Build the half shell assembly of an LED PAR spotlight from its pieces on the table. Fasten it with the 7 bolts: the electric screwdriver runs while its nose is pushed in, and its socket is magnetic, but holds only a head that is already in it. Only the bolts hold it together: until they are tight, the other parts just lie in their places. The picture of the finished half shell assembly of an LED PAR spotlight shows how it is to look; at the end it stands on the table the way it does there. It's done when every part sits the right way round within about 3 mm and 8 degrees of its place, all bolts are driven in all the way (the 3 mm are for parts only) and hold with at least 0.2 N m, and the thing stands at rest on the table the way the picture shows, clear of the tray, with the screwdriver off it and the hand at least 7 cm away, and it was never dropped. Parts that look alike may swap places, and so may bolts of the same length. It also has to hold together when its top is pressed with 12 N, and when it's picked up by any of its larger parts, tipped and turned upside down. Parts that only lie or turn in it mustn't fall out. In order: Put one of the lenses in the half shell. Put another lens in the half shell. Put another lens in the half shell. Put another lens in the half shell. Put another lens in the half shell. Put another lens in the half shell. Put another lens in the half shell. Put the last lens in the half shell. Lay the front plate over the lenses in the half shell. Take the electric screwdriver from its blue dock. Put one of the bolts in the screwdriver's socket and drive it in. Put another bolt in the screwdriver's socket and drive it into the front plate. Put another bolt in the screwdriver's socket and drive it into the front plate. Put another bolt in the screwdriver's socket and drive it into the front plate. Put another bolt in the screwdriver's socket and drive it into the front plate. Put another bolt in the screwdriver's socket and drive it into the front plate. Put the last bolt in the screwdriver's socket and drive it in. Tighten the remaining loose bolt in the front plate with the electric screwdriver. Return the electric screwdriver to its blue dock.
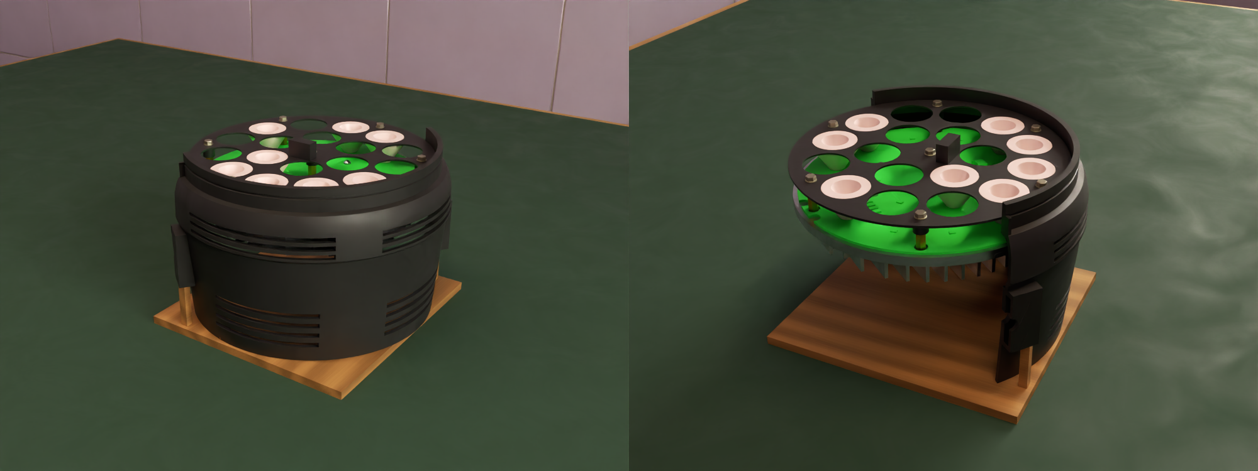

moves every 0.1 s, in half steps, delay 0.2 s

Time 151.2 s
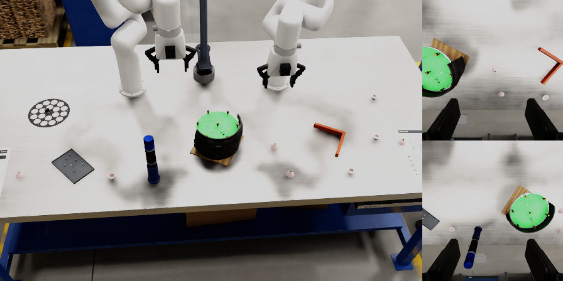C549 R471746542500600500600500509089e398695618 L567763542500600500600500508089e618702636

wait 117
L500502500
L500508496500494500500
L501520492500484500492
L501540486500472500500
L502560480500462500482
L504578474500454500500
L509592471500448500489
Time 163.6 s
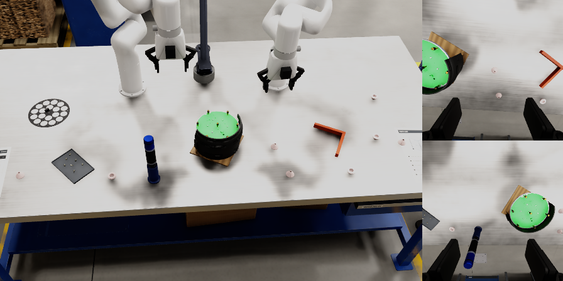C549 R471746542500600500600500509089e398695618 L567769540500600500598500522077e614700634

L509598467498450500500
L507602462498456502487
L507600464498468502500
L509604471498474502489
L506596476498484500500
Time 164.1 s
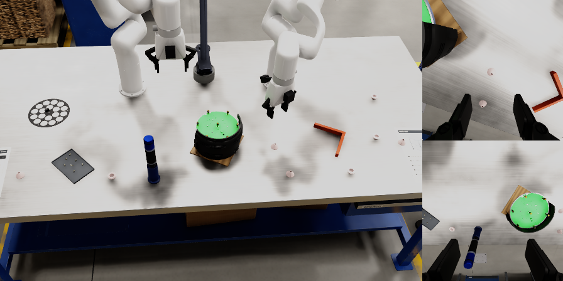C549 R471746542500600500600500509089e398695618 L569793531500600501580500560052e598694624

L506588480498490500500
L501570484
L505558490496496500500
L503538492
L504526496498500500503e465508487
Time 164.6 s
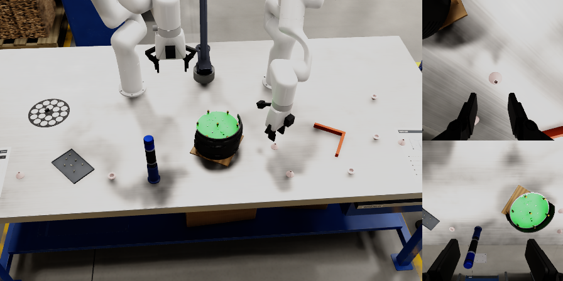C549 R471746542500600500600500509089e398695618 L570815526500600501573499568045e573694611

L500512498498502502503
L500504500500500500503
L500500500500500500497
L498500500
hold
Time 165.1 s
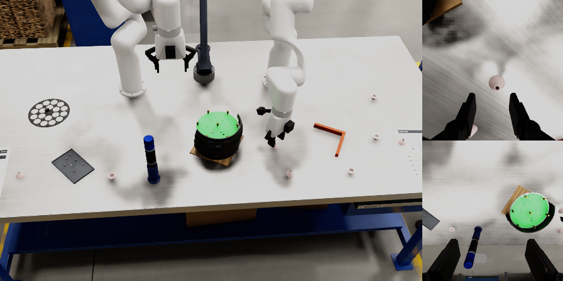C549 R471746542500600500600500509089e398695618 L570819526500600500572500569048e569695609

hold
hold
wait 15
L500502502
L502508504
L503518508
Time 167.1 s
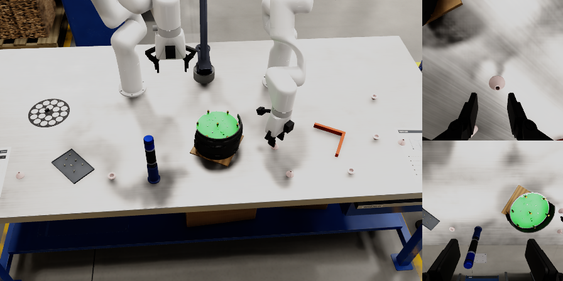C549 R471746542500600500600500509089e398695618 L570820526500600500573500569044e569695609

L505530510
L505534512
L501528508
L500520502
L500510500
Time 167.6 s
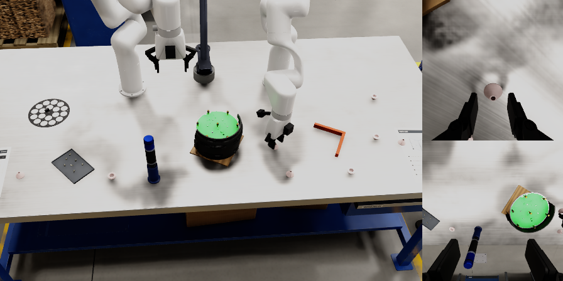C549 R471746542500600500600500509089e398695618 L571826528500600500573500569044e565697606

hold
hold
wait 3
L500504500
L500508500
L500510500
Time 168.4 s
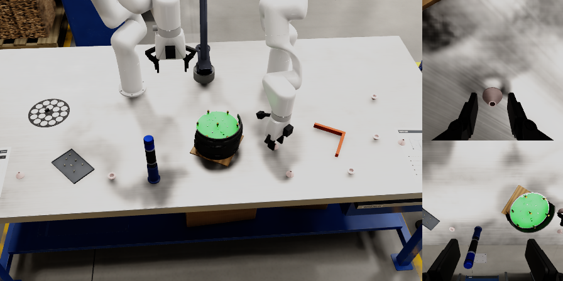C549 R471746542500600500600500509089e398695618 L571827528500600500573500569044e564698605

L500510500
L500512500498500500500
L502512500
L500510502
L500500500500500500471
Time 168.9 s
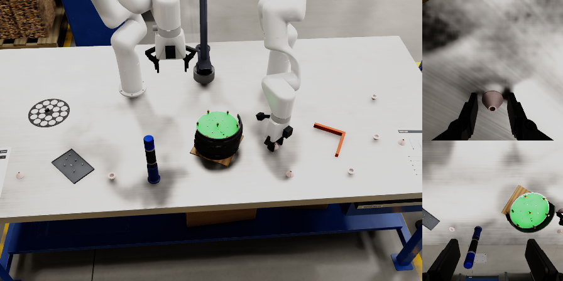C549 R471746542500600500600500509089e398695618 L571830528500600500573500569044e562699603

hold
hold
hold
hold
hold
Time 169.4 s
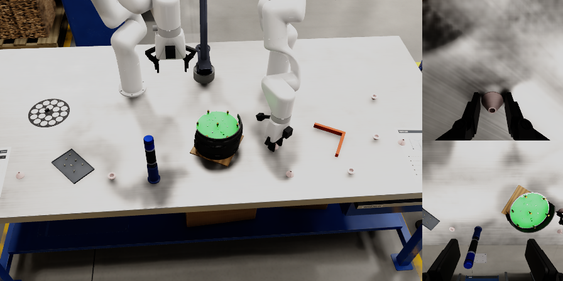C549 R471746542500600500600500509089e398695618 L571830528500600500573500569031e562699604

hold
hold
hold
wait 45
R500500498500504500500
R502500494500510498500
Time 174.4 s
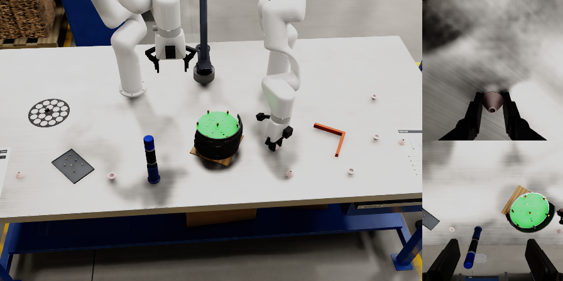C549 R471746542500600500600500509089e398695618 L571830528500600500573500569031e562699604

R505500490498520496500
R507498483499532492500
R510498477499548488497 L500500500
R512498471499560486500 L500494500
R515498467499566484495 L500482498
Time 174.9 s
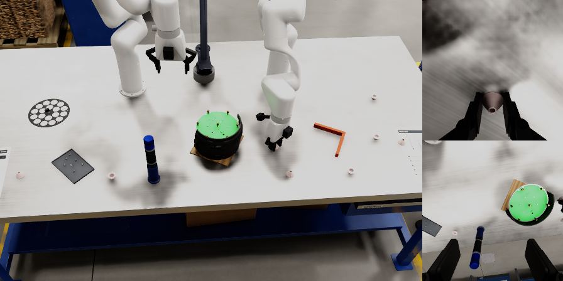C549 R472746538505600499599494485089e399694619 L571830528500600500573500569031e562699604

R515500465502568482500 L496466496500500502500
R511498463504570480500 L491452491499498508500
R513498463506570478500 L482442480498494518500
R513498463508570477496 L471438467498490528500
R511498465510570475500 L456438452496486542500
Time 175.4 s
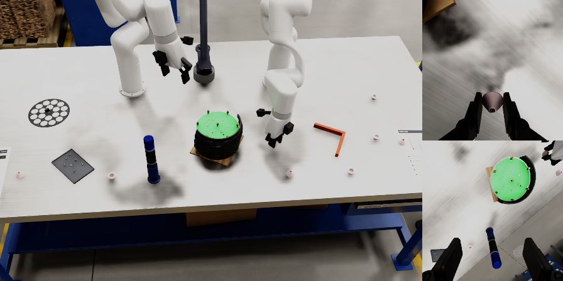C549 R476745529519598494570482431084e402694619 L569821526494600498571505570031e570695609

R511498465510566475500 L444440445498484552500
R509498463512566475500 L435438440499482558500
R509498465516564473496 L427436440501480560500
R507496464518564471500 L425432439501480560500
R507496462521564470500 L424430443503482560500e479516464
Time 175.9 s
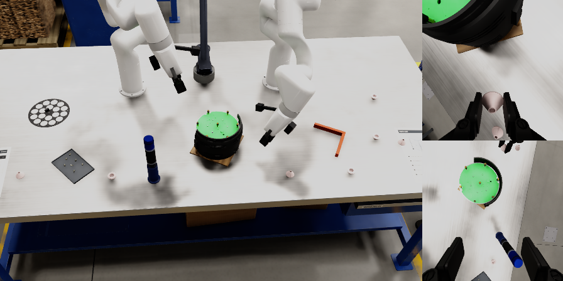C549 R479745520535593489513483402076e404693620 L555805513453588493551534579031e572696606

R509498463521562470500 L426432448505484559500
R507498464523560468495 L426434452509484557500
R507496466525556466500 L427432456511484555500
R503496466527556464497 L425428462514486553500
R503496466529554462500 L423422465516488552500
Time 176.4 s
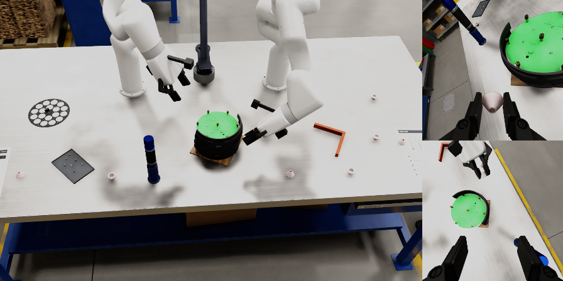C549 R481744510552584483457509410071e406693619 L536787500418556487518546587031e568700598

R501496468531552462500 L424422474518490548500
R503496468534550459497 L423420479520490546500
R501496468534546457494 L427418486523492542500
R497494470534542455500 L431414488523494536500
R496492474536540451496 L432410494525494532500
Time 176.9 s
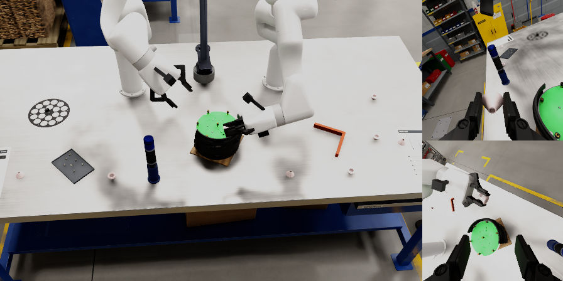C549 R481743502570568477433551446062e408693617 L517766493403521486493532594031e567701595

R492494475536536449500 L433410504528496528500
R490496479535530445495 L445418509526496522500
R485492483533524441500e491502487 L455428512523498516500
R483490487527518438495 L469444511519498510500
R485490493521512440500 L477462510514500505500
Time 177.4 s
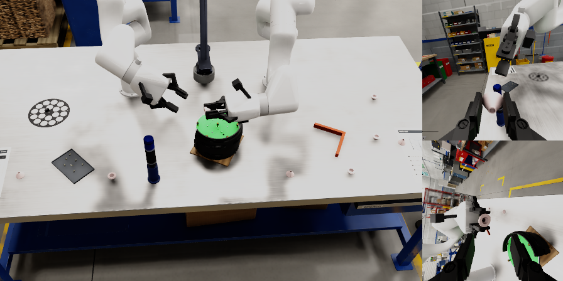C549 R479741496588539472457589488052e407693614 L501745494401502485485508599031e569699600

R494492498513506447500 L487478507506500502500
R506492497504502456497 L496492504
R521494494499500470500
R531496491499500484500
R533498489499500494500
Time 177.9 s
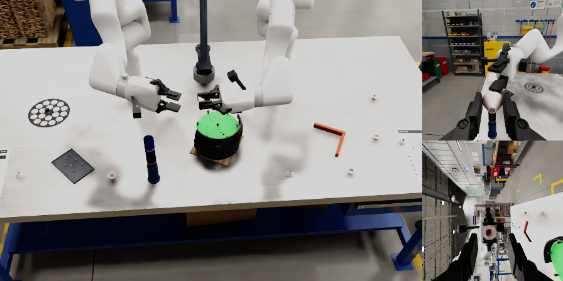C549 R478739494595503468497600500044e410693609 L498739495401500485485501599031e570697602

R529498492
R518500496
hold
hold
hold
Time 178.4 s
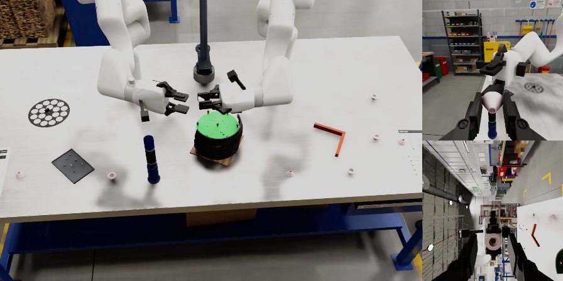C549 R484738492595500468500600499044e413693606 L498739495401500485485501599031e570697602

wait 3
R500500500
R506500501
R512500503
R524502504
R528502504
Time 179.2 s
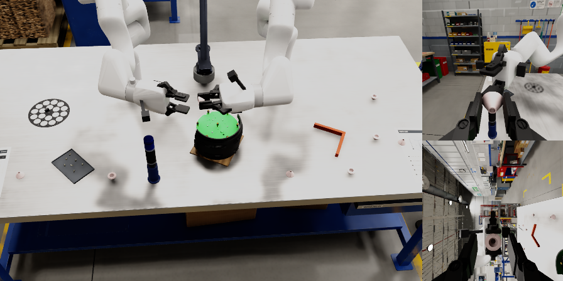C549 R485738492595500468500600499044e413693606 L498739495401500485485501599031e570697602

R532500505
R526498504
R518500504
R512502503
hold
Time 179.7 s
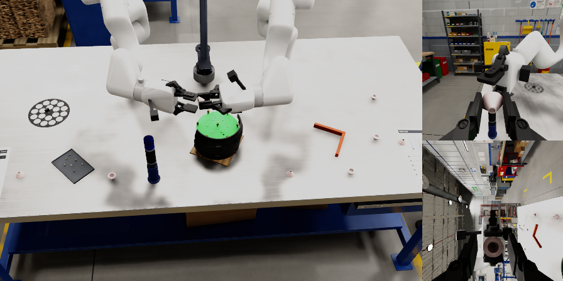C549 R492739493595500469500600499044e414693606 L498739495401500485485501599031e570697602

hold
R500500500500500500471
hold
hold
hold
hold
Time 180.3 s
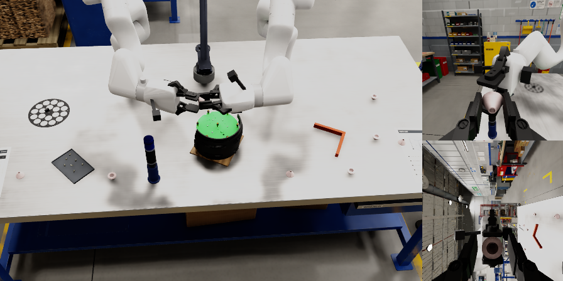C549 R492739493595500468500600499039e415693606 L498739495401500485485501599031e570697602

hold
hold
hold
hold
hold
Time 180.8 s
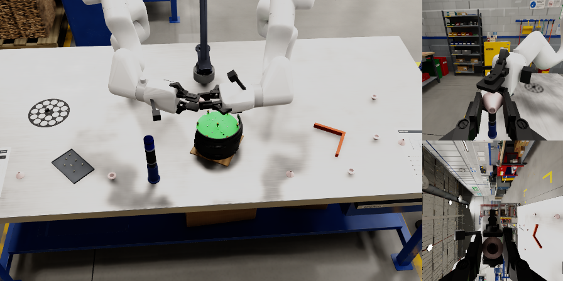C549 R492739493595500468500600499031e415693606 L498739495401500485485501599031e570697602

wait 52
L500498500502500500514
L500498500502500500513
hold
hold
hold
hold
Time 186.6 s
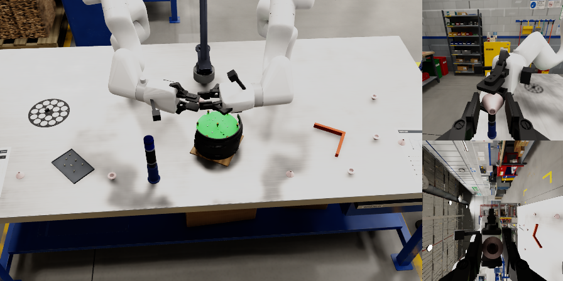C549 R492739493595500468500600499031e415693606 L498739495401500485485501599045e570697603

hold
R496498500 L506502501
R492498499 L516502501
R486500497498500502500 L532502507500500498500
R482504496496498504500 L547504512501500494500
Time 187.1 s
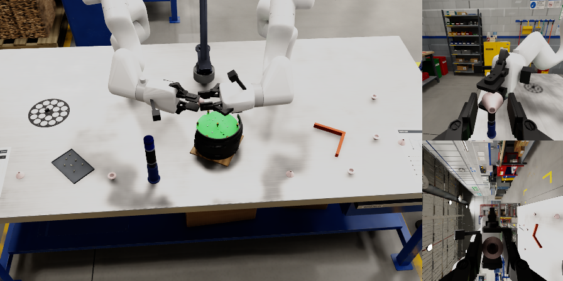C549 R492739493595500468500600499031e414693606 L499739496401501485485500599044e570697603

R484506499487498511500 L563516519502500482500
R488510503478498520500 L576530524503500468500
R501516510469494530500 L580542533504502452500
R511524513461492539500 L583556539507502440500
R519526518454488544500 L583562539508502434500
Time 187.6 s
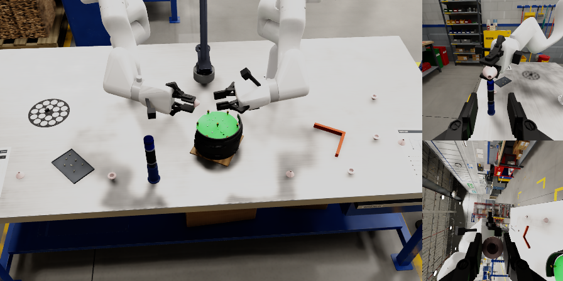C549 R488741494595508470486598484031e413693607 L516745501404522485485502599044e578694610

R521524518452486546500 L585570535508502430500
R523526518450480546500 L586578531506504428500
R526530520452478544500 L580580527506504430500
R525530518454474544500 L579582521508504432500
R522530520456472544500 L579580513507504436500
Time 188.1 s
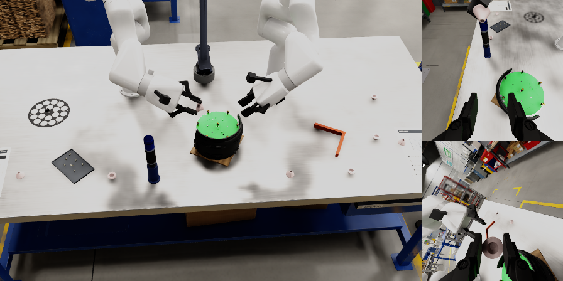C549 R494748498591533475458570442031e413692609 L538764510432573489488504599044e585693620

R521528518454468544500 L578582507507506440500
R523528518456464542500 L574580500507506444500
R523524516459460539500 L571580490506504452500
R525526518461458539500 L572582480506504458500
R522526520463456537500 L571582472505504466500
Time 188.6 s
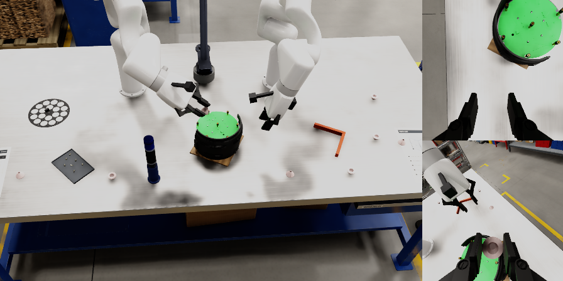C549 R500756503580558482464523410031e415692608 L558784511474597496494503600044e581693615

R522526520465454535500 L569578462502506472500e453520434
R521528518467450535500 L566574453502504478500
R524528520469446534500 L563570447502504482500
R522526520471446532500 L552568452501502488500
R519526518475446530500 L541568463501504494500
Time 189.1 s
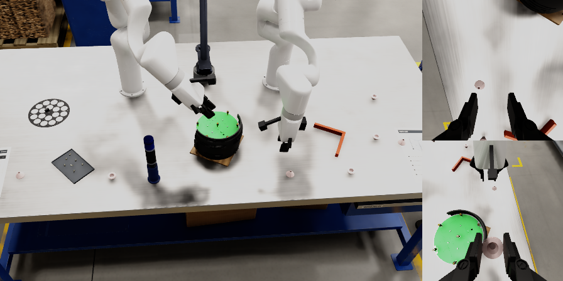C549 R506763508564577492506486401031e421693605 L576803501497600499498501600044e570699598

R524524520478442528500 L526562474
R522528520480438528500 L517554483
R523526518482436527500 L505538490
R525526518486436525500 L502524496
R525528518488436523500 L500512498
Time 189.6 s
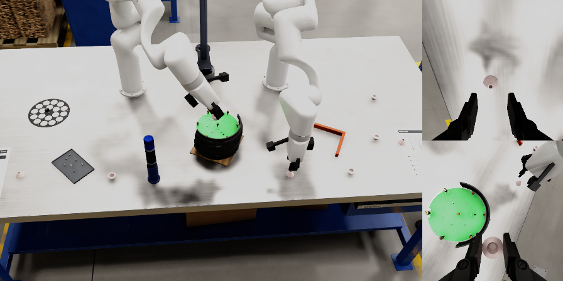C549 R511769513544590504559475423031e429695600 L583818494500600500500500600044e567706586

R521528518490436519500e550518478
R521524518495434518500
R523524518498432518500
R523526518501432516500 L500500500
R521528516503438512500
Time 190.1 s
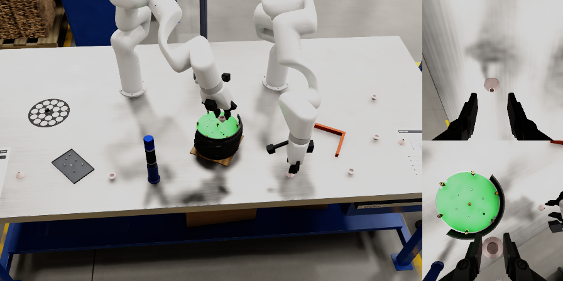C549 R517776518521596516595484473031e442700593 L583819494500600500500500600044e567707585

R519532514505446510500
R515538513507454509500
R507542507506470504500
R506538502504484502500
R504530502
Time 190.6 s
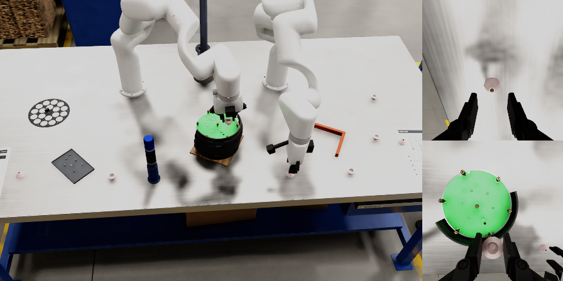C549 R521785521503597525598492517031e452707586 L583819494500600500500500600044e567707585

R502522502500498500500
hold
R500502500
hold
hold
